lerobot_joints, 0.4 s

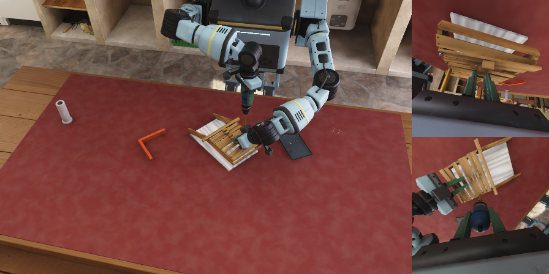R joints 141 6 -103 89 -66 81 -50, 458 37 253, 1 -1 -100, -77 -64 0, 36. L joints 107 18 -93 60 -52 77 -92, 541 19 103, -41 -57 -71, 81 -59 1, 17. Torso joints 398. Base. Camera 1561 153 1241, -65 -17 -74, -22 97 -3
{"right_j1.pos": 141.3, "right_j2.pos": 5.7, "right_j3.pos": -102.9, "right_j4.pos": 89.5, "right_j5.pos": -66.2, "right_j6.pos": 80.9, "right_j7.pos": -50.4, "right_grip.pos": 33, "left_j1.pos": 106.7, "left_j2.pos": 17.5, "left_j3.pos": -92.6, "left_j4.pos": 60.5, "left_j5.pos": -51.6, "left_j6.pos": 76.8, "left_j7.pos": -92.0, "left_grip.pos": 15, "t1.pos": 398.2, "forward.pos": 0.0, "left.pos": 0.0, "turn_left.pos": 0.0}

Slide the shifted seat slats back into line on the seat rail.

{"right_j1.pos": 140.0, "right_j2.pos": 5.8, "right_j3.pos": -103.8, "right_j4.pos": 89.9, "right_j5.pos": -67.1, "right_j6.pos": 79.5, "right_j7.pos": -50.4, "right_grip.pos": 24, "left_j1.pos": 106.3, "left_j2.pos": 16.8, "left_j3.pos": -92.4, "left_j4.pos": 58.5, "left_j5.pos": -51.2, "left_j6.pos": 77.7, "left_j7.pos": -93.2, "left_grip.pos": 0, "t1.pos": 397.5, "forward.pos": 0.0, "left.pos": 0.0, "turn_left.pos": 0.0}
